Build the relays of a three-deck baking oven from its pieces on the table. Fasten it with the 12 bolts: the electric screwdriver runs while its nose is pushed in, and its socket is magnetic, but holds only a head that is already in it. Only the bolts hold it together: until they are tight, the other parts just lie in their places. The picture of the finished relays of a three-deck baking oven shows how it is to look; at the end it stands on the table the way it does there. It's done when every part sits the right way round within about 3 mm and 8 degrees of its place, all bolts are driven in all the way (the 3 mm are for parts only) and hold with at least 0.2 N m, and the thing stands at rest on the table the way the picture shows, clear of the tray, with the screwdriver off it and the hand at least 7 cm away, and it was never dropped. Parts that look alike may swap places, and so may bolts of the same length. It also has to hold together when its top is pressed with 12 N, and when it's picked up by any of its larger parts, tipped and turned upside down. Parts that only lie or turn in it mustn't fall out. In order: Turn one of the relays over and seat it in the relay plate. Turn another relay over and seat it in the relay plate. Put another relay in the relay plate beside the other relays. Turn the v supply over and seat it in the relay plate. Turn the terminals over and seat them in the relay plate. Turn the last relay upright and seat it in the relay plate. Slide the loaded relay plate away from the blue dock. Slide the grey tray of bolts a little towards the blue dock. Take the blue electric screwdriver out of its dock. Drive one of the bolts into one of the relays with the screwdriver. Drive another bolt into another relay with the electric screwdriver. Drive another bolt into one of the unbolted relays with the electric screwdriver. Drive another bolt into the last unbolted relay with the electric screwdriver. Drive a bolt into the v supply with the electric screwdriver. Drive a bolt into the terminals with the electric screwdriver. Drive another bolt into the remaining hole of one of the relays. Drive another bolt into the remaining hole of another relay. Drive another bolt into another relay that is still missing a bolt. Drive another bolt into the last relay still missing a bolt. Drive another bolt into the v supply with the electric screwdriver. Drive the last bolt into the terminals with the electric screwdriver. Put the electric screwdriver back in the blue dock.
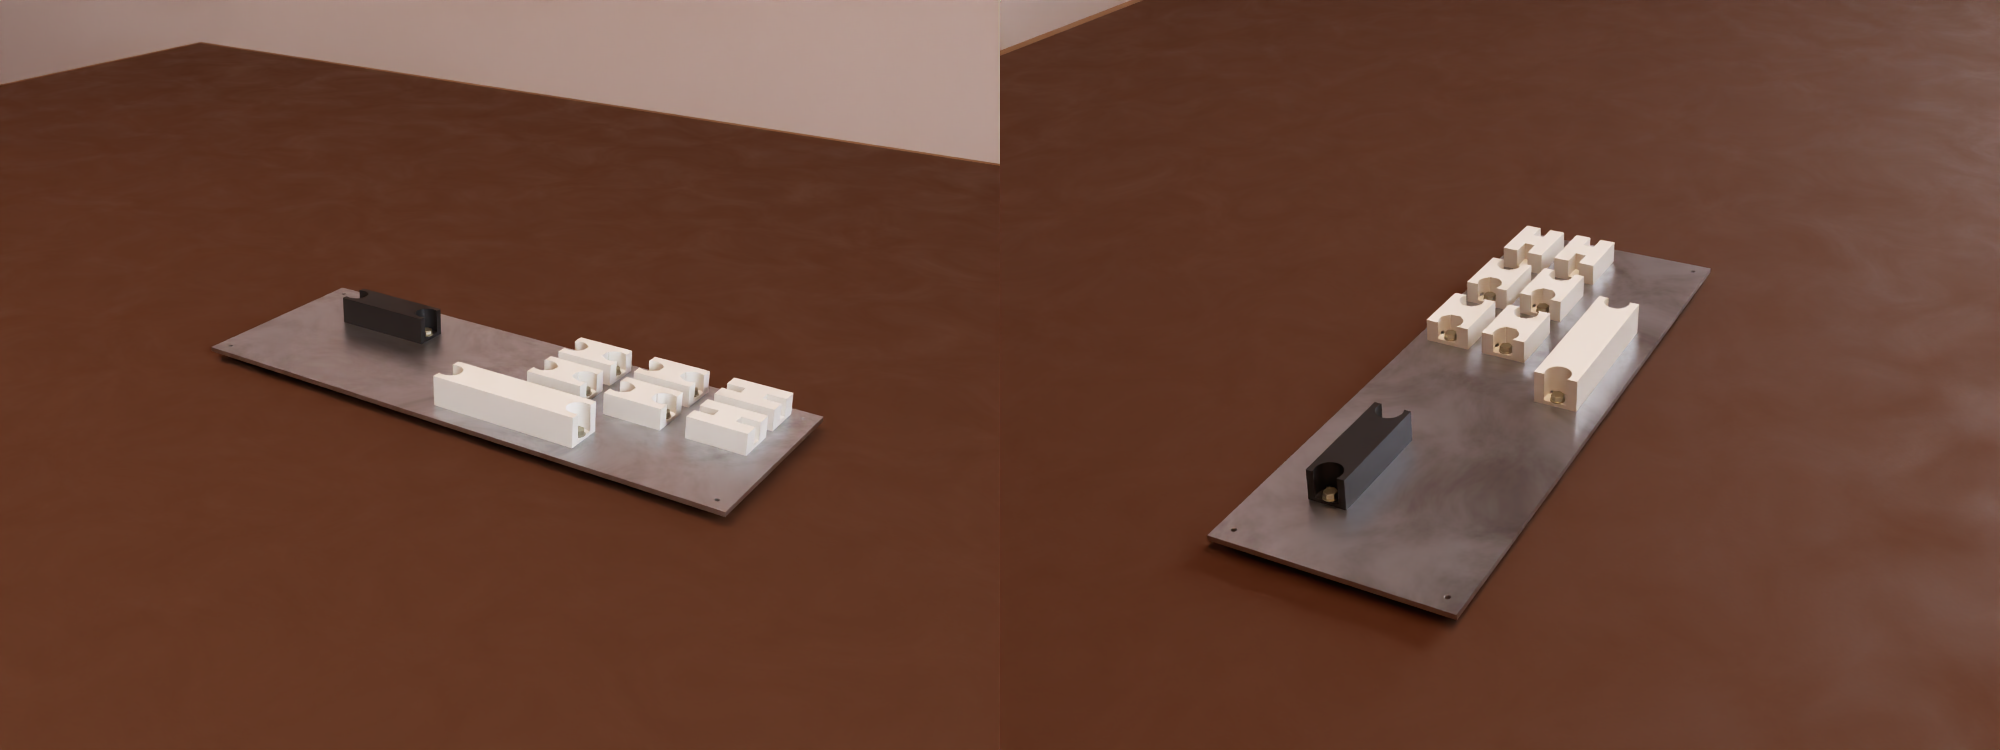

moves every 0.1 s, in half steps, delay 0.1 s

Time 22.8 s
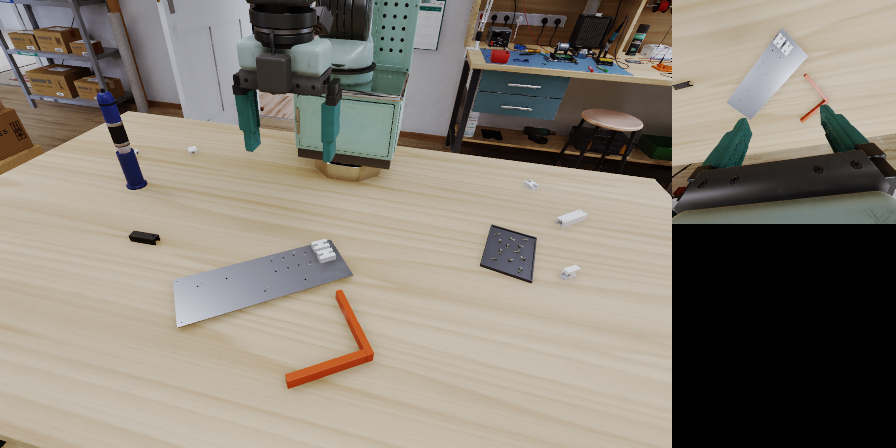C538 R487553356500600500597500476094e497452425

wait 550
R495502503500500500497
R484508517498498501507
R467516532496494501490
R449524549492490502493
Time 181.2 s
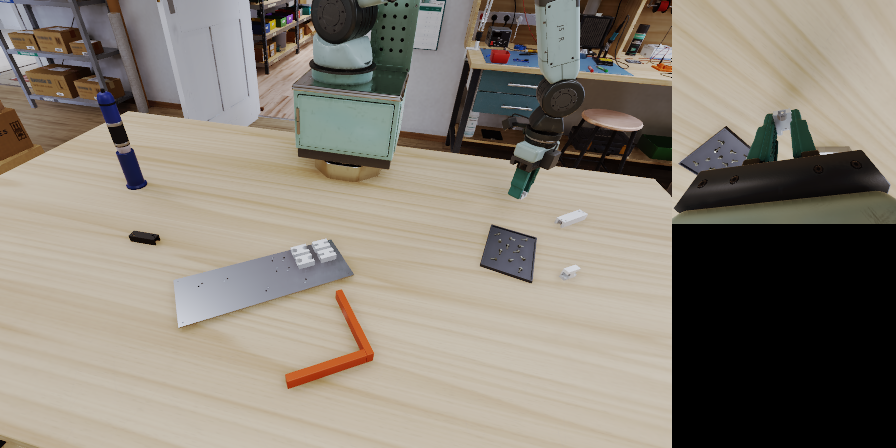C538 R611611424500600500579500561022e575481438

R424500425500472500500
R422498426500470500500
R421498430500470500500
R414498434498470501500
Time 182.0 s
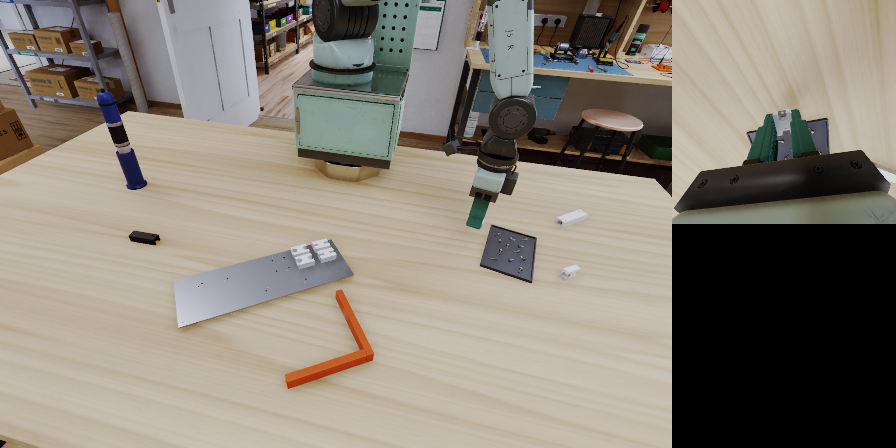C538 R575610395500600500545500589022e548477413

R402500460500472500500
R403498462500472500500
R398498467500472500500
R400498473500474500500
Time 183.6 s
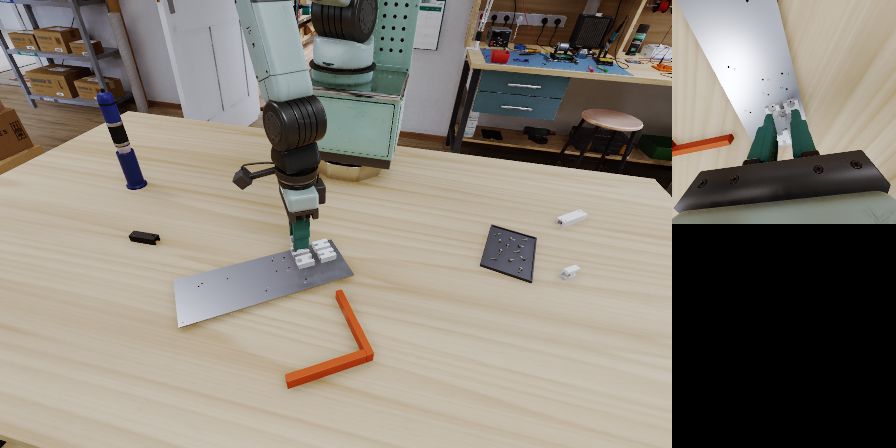C538 R484609376500600501468499595022e469478410

R451530494500488500500
R483534498500496500500
R494520500
hold
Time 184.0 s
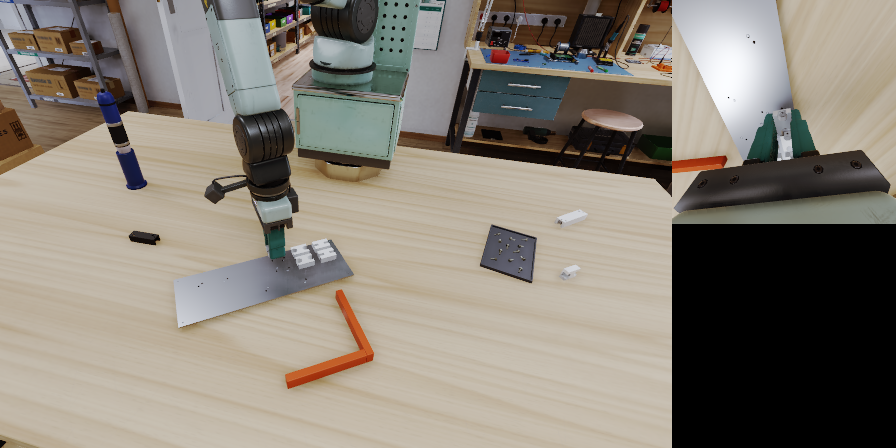C538 R475615375500600500460500592022e460484411

hold
hold
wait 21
R504502499
R506506498
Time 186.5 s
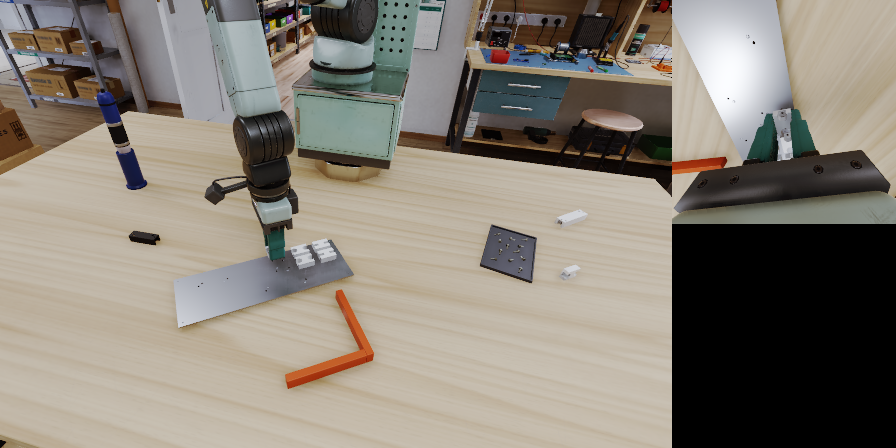C538 R475615375500600500461500592022e460484411

R504510501
R502510501
R502510499
R500510500
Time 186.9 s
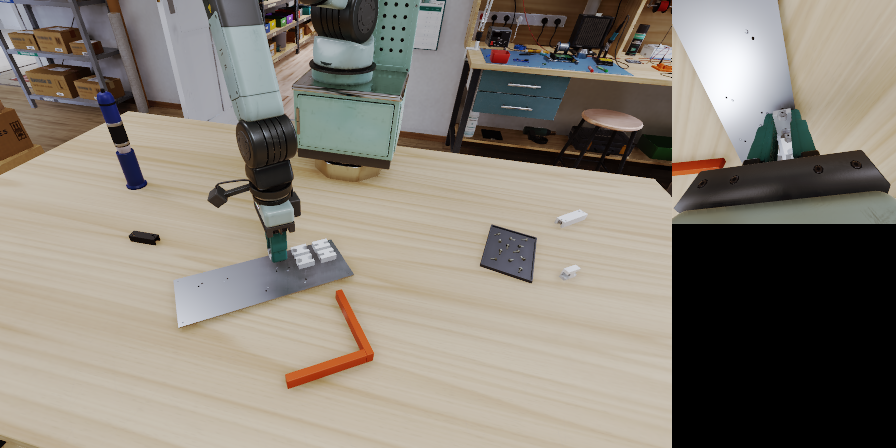C538 R476617375500600500460500592022e461486410

R500512500
R500510500
R500510500
R500510500
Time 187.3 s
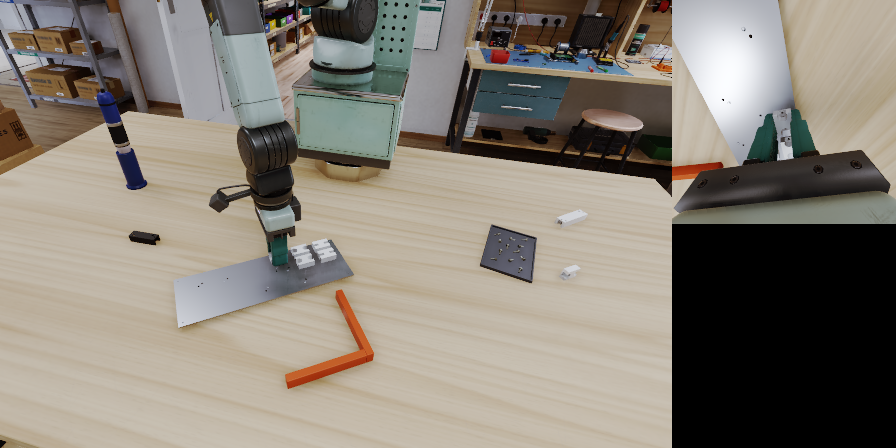C538 R476619375500600500461500592022e462487409

hold
R500500500
R500500500500500500500
hold
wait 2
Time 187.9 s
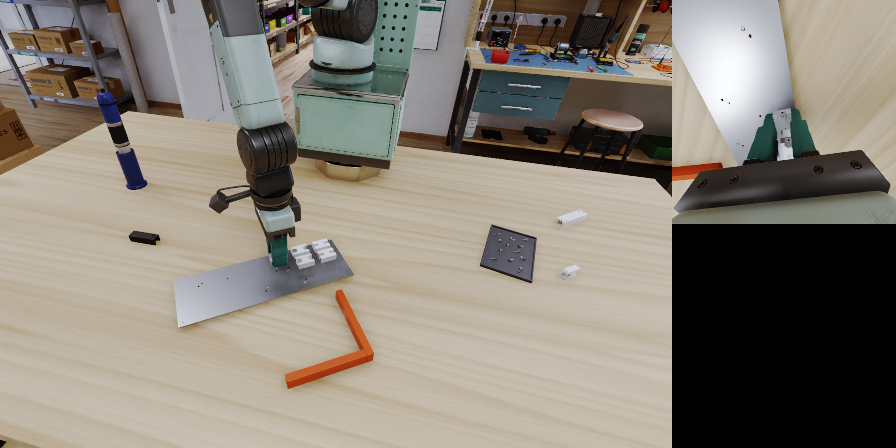C538 R476619375500600500460500592022e462487409

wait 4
R500500500500500500514
R500500500500500500510
hold
hold
hold
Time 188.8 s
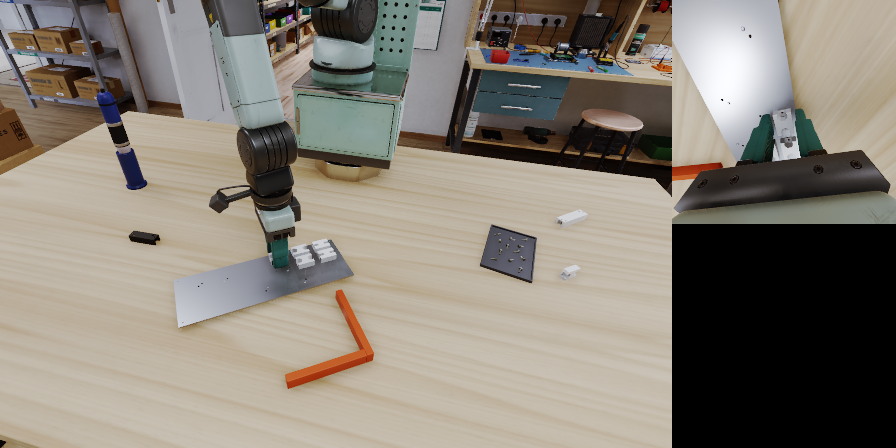C538 R476619375500600500460500592032e462487409

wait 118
R500486500
R500462500
R510444506499502498504
R527442516501508496500
R553454527504516493513
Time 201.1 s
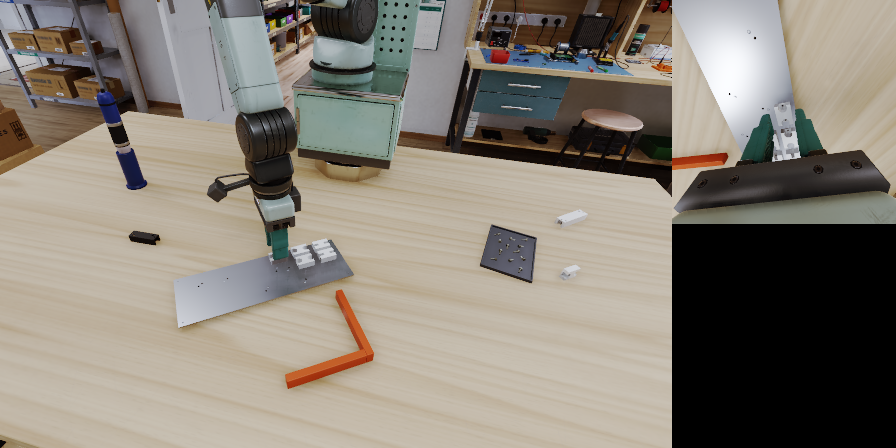C538 R477612375501600500461500592032e461482412

R577480541505522488500
R592496550505526486509
R594502551504528484500
R596502551502528485509
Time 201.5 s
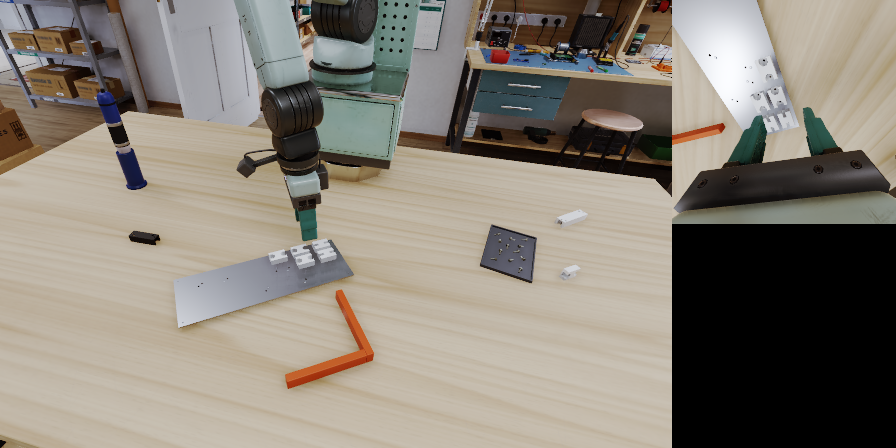C538 R492606384508600502476500597054e467475414

R596502551502528485500
R594500549502528485508
R596500549502528483500
R597502545500528484507
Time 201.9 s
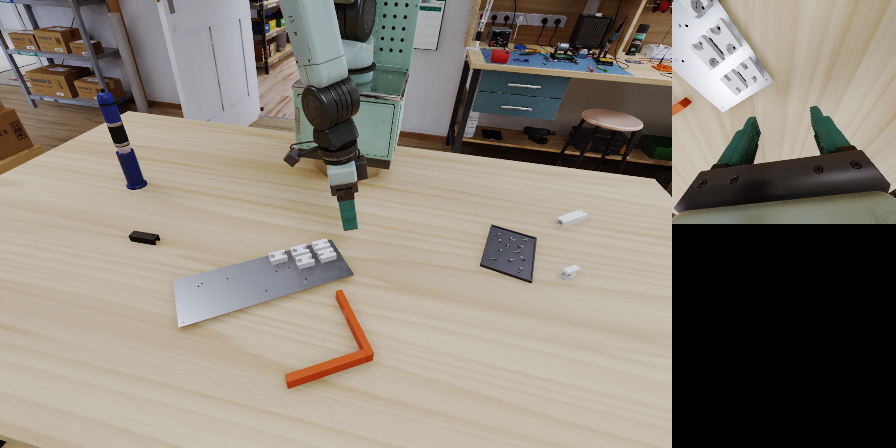C538 R513606395520598500498501600071e482471410

R598502540498528486500
R601502537498528486506
R598502534498528486500
R601502531496528485504
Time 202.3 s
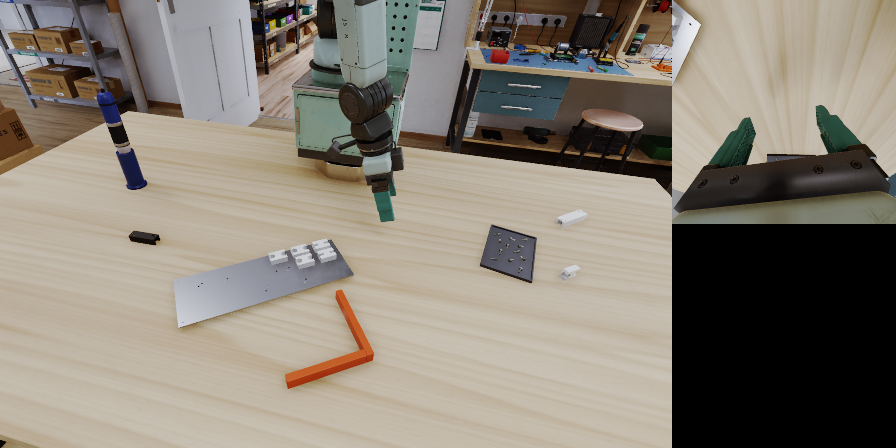C538 R535607404530595493519501598084e505470406

R605500528496528485500
R604500524496526486503
R601502523494526487500
R607502519493526488500
